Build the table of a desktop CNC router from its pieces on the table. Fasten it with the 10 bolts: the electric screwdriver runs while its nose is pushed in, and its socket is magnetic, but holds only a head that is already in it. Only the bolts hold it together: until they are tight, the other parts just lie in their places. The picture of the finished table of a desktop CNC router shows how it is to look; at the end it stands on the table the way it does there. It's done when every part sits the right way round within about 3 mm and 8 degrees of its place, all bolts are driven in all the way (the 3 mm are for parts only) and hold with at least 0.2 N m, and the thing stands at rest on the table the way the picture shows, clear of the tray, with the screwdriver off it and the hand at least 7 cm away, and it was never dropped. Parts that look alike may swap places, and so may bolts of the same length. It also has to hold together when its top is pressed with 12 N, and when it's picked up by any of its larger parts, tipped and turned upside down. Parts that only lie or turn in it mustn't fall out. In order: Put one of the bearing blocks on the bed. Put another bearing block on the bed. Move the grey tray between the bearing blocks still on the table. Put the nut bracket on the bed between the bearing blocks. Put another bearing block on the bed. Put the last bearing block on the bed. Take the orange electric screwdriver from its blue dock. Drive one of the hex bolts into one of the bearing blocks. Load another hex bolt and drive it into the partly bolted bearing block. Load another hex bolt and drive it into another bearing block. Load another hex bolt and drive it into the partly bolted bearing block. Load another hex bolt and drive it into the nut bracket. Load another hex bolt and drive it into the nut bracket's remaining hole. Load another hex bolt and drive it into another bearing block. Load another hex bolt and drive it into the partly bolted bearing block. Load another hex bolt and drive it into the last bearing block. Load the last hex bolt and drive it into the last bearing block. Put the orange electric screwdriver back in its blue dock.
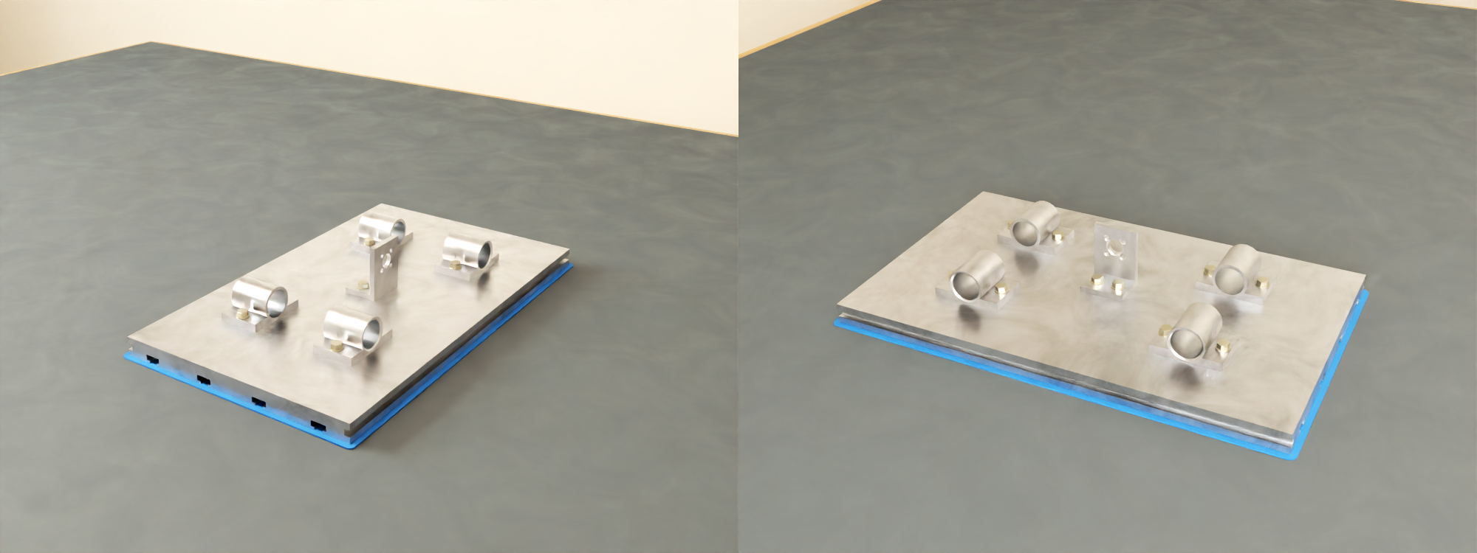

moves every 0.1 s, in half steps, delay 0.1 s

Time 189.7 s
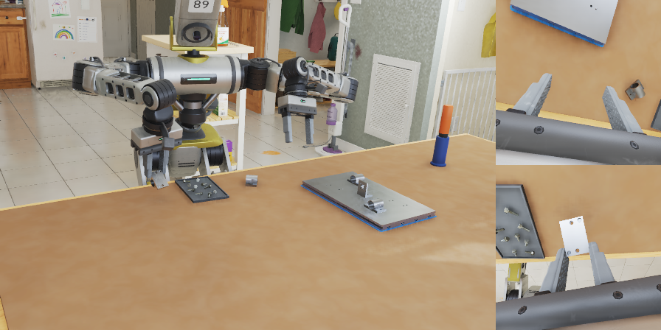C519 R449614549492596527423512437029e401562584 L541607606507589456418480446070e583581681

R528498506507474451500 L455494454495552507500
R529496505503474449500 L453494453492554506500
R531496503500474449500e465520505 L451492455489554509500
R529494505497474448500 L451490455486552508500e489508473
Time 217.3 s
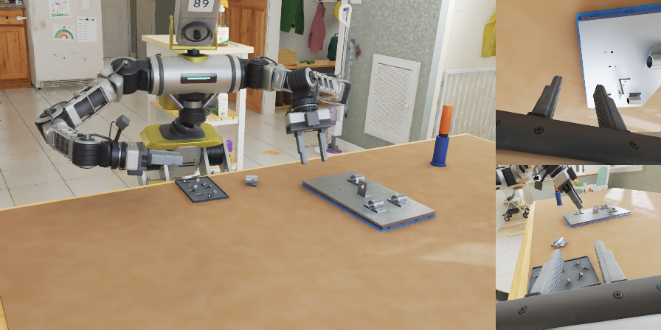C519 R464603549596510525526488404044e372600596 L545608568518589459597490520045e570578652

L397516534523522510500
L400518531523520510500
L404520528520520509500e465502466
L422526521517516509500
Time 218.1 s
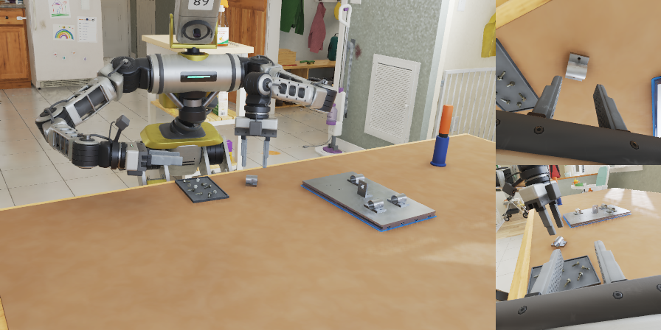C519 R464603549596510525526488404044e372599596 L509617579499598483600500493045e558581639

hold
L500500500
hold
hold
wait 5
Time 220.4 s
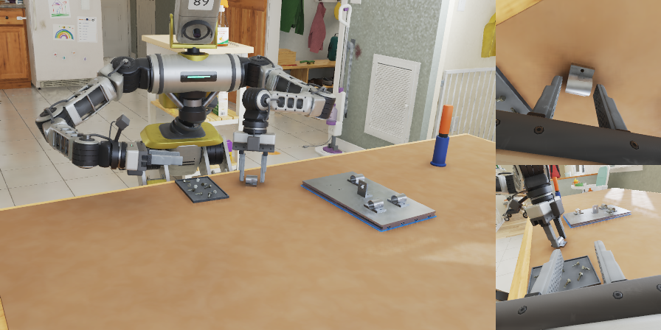C519 R464603549596510525526488404044e372599596 L508627578499598482600500493045e558586639

L500502500
L498500501503500500460
L498500501503500500460
L500500500500500500460
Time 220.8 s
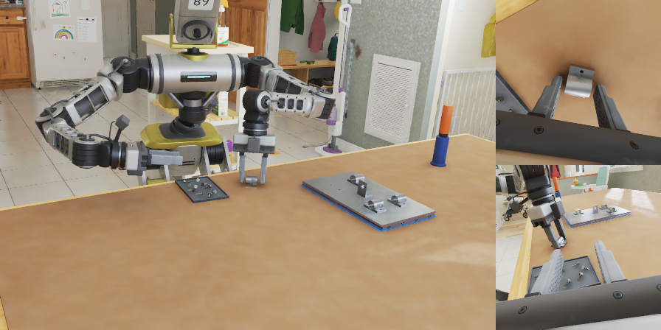C519 R464603549596510525526488404044e372599596 L508628578499599483600500493045e558586639

hold
hold
L502500499500500500490
L502500499500500500490
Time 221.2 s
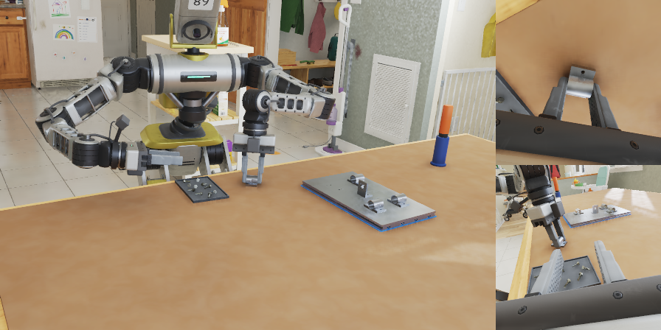C519 R464603549596510525526488404044e372599596 L508628578499599483600500493030e558586639

L500494500500500500490
L500486500
L498474501
L498464501
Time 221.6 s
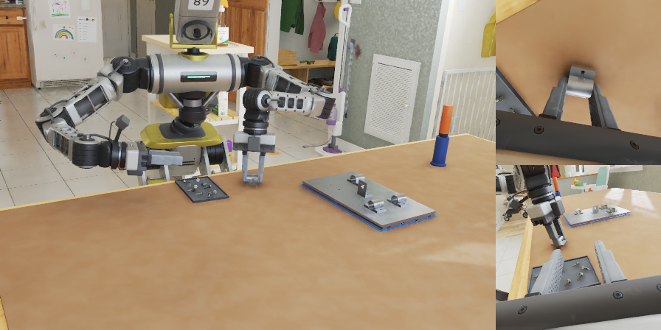C519 R464603549596510525526488404044e372599596 L509627578499599483600500493030e558585639

L498466501
L501476502
L500488500
hold
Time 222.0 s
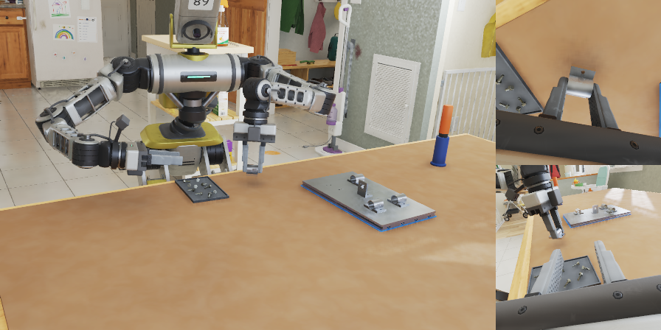C519 R464603549596510525526488404044e372599596 L508620578499599483600500493030e558582639

hold
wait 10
L503498500
L512496498500496500500
L525494496500492500500
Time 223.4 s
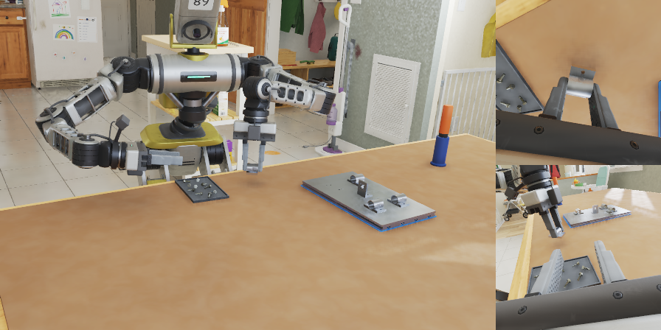C519 R464603549596510525526488404044e372599596 L509619578499599483600500493030e557582639

L549494491500484500500
L571490489500478500500
L590484487502472499500
L600480484502470499500
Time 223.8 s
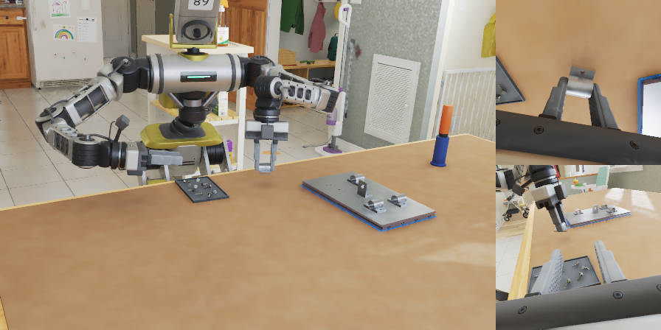C519 R464603549596510525526488404044e372599596 L519618577500599483600500504030e561581641

L604482483500468500500
L604488486500468500500
L603498484500468500500
L600504481499470498500
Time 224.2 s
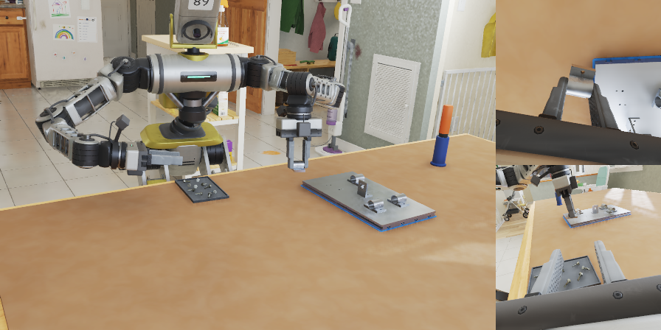C519 R464603549596510525526488404044e372599596 L541614573504599485596500528030e566579646

L589516480499472498500
L573524483499476498500
L548530487499482498500
L527528492499488498500
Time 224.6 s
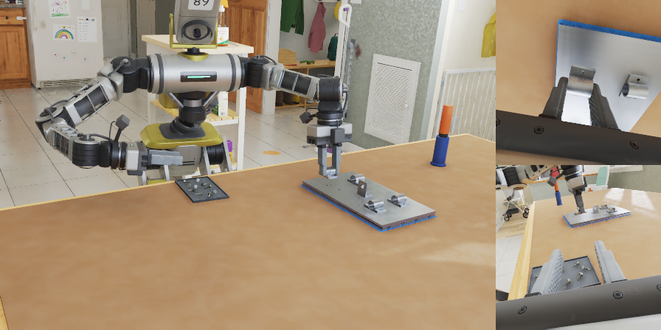C519 R464603549596510525526488404044e372599596 L561617570507599486588500547030e567579647

L512520496
L502510499
hold
L499502498
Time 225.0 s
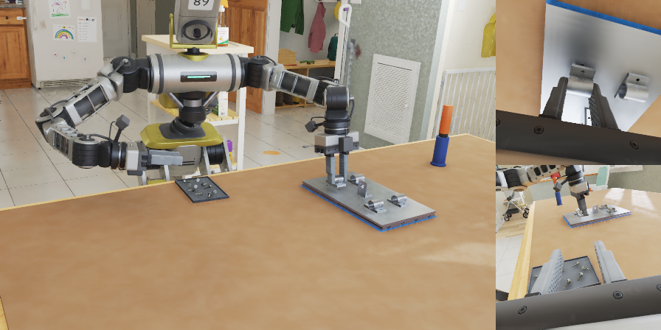C519 R464603549596510525526488404044e372599596 L564622568509599486585500552030e567580647

hold
hold
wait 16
L500504500
L500508500
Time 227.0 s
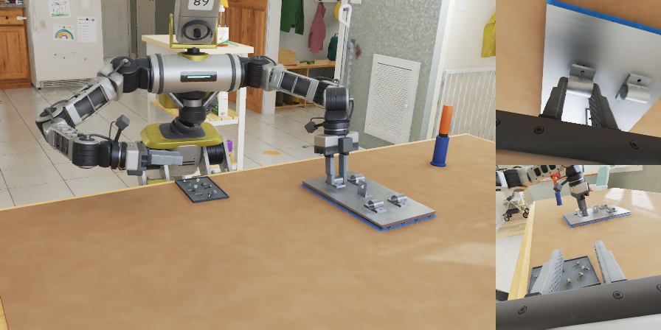C519 R464603549596510525526488404044e372599596 L564622568509599486585500552030e566580647

L498512501e501498502
L498512501
L501508502
hold
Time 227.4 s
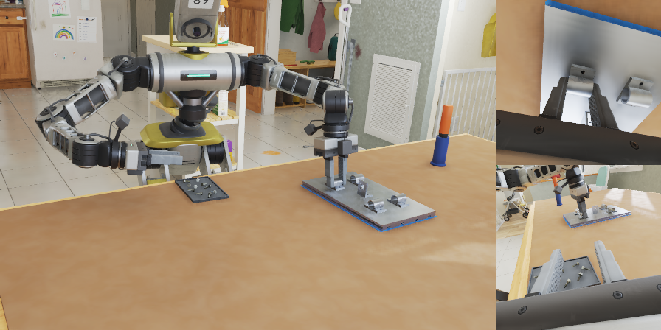C519 R464603549596510525526488404044e372598596 L564624568509599486585500552030e567580647

L502504499
hold
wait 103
L501504502502500499514
L501504502502500499512
